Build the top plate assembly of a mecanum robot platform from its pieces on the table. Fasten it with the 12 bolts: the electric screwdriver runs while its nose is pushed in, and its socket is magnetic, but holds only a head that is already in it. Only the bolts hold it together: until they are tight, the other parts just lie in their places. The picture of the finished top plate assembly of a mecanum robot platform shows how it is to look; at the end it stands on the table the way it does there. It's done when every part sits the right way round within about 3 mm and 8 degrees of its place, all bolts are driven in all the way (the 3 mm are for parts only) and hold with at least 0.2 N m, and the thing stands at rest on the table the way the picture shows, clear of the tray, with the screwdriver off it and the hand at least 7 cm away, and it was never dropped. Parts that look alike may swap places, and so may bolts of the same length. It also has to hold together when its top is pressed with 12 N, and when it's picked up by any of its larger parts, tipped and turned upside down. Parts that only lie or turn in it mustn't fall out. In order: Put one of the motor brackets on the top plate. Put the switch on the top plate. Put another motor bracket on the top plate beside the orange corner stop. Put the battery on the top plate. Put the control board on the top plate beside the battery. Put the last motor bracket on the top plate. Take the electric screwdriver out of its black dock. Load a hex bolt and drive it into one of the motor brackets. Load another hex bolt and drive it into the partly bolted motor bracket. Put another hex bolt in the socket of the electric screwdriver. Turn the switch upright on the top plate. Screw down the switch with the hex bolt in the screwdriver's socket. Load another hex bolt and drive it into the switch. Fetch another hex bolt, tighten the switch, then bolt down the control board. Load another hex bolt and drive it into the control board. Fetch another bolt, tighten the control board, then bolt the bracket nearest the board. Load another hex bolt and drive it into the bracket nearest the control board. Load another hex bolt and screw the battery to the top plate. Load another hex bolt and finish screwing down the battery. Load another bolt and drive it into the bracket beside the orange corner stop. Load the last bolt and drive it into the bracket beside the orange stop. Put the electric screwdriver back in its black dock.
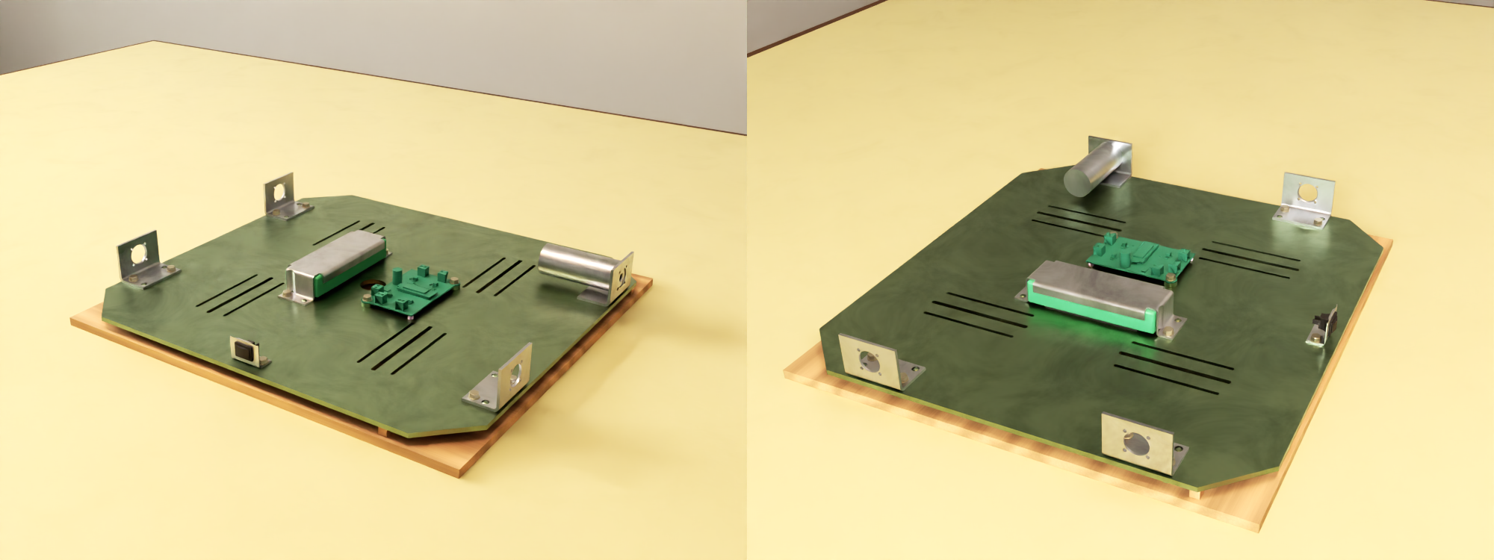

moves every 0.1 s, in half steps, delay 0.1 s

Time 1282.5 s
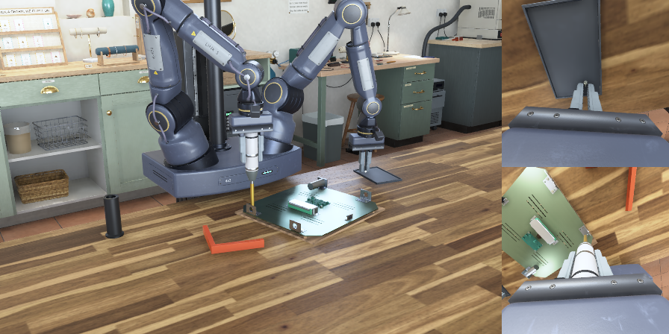C518 R495613612500600500402500479035e434506623 L593653704499600507401500485008e573519691

R499506502
hold
hold
hold
hold
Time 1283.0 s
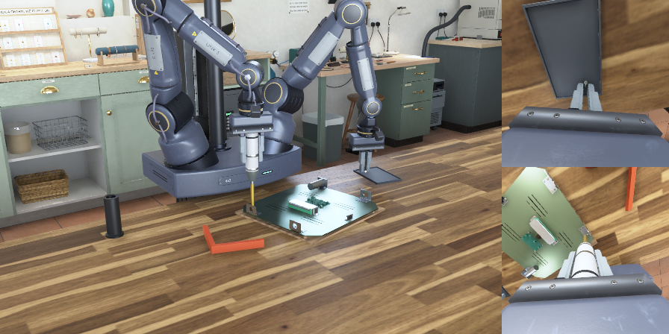C518 R495614612499600499402499479035e435506623 L593653704499600507401500485008e573519691

R498506501
hold
hold
R496506501
hold
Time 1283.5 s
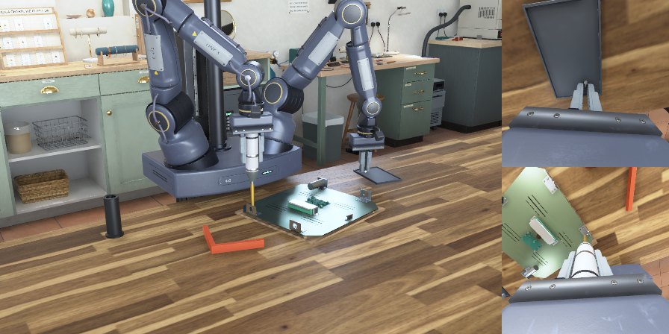C518 R495614612499600500402499479035e435506623 L593653704499600507401500485008e573519691

hold
hold
R497506503
hold
hold
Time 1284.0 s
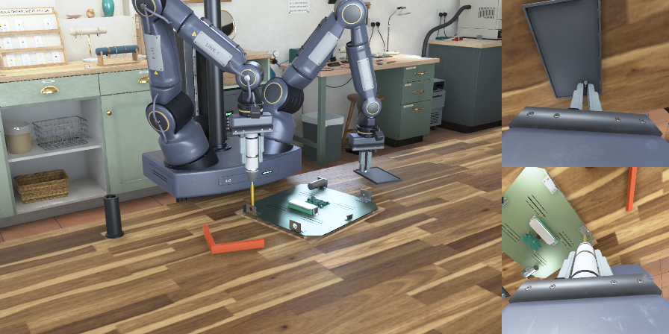C518 R495614612500600499402499479035e435506623 L593653704499600507401500485008e573519691

hold
hold
R498506501
hold
hold
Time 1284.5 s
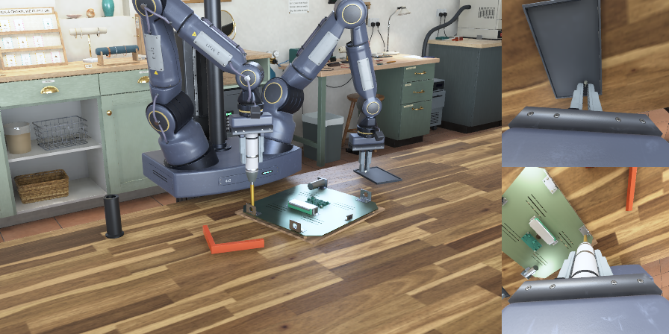C518 R495614612499600500402499478035e435506623 L593653704499600507401500485008e573519691

L498498501500500500492
hold
hold
hold
hold
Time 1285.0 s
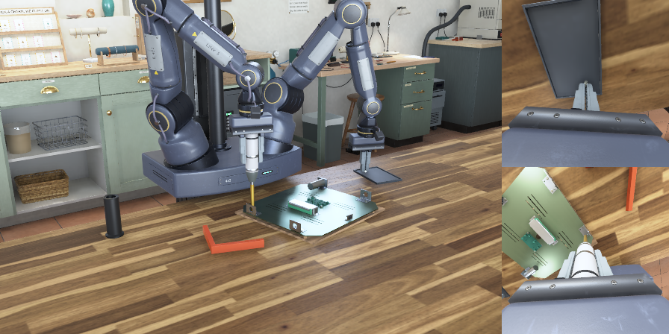C518 R495614612499600499402499479035e435506623 L593653704499600507401500485002e573519691

hold
hold
hold
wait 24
L500490500
L499476498
